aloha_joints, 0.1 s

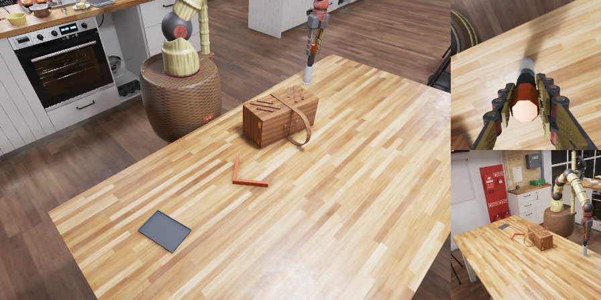R joints -66 33 23 71 0 54 86, 312 632 946, -1 -1 -100, 34 94 -1, 32. Torso joints 225. Base. Camera 1090 -684 1587, -55 49 -67, 68 73 -2
[-1.154, 0.570, 0.393, 1.236, 0.001, 0.943, 1.504, 0.24, 0.225, 0.000, 0.000, 0.000]

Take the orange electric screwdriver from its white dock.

[-1.154, 0.549, 0.377, 1.235, 0.001, 0.979, 1.505, 0.00, 0.225, 0.000, 0.000, 0.000]
